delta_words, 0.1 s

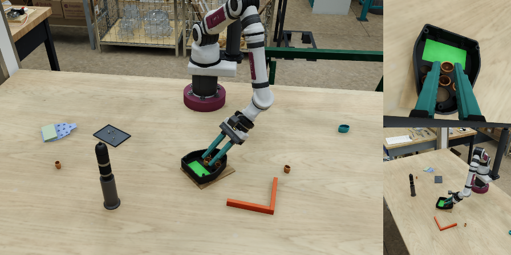R 51 748 839, -63 73 -25, -62 -29 73, 21. Camera 795, 0 60 80, 100 0 0

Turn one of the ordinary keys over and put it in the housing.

R down 2 tipaway 0 close 3
